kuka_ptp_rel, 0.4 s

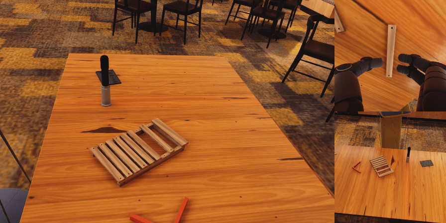R joints 78 105 -119 90 -49 2 -113, 256 -927 55, 1 0 -100, -99 -16 -1, 34, tips 0 -29 159, 15 28 161, -15 27 160. Torso joints 844. Base. Camera 275 -962 708, 46 67 -58, 86 -50 10

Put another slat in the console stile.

PTP_REL {A1 -0.32, A2 -0.78, A3 -1.10, A4 -0.49, A5 1.42, A6 0.23, A7 0.42}
GRIP(33.4)
